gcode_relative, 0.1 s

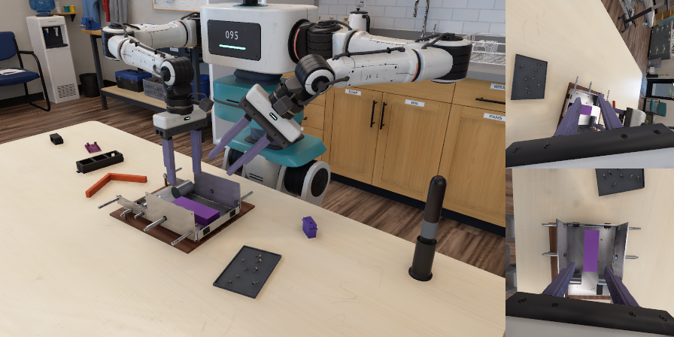R 402 65 128, 2 -1 -100, 100 -2 2, 70. L 439 251 228, 41 -57 -71, 41 -58 70, 41. Base. Camera 990 831 577, -67 -61 -42, -67 75 -1

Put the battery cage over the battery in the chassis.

T1 G91 G1 X-0.5 Y-22.2 Z1.2 A0.1 B-0.8 C-4.2 S70.2
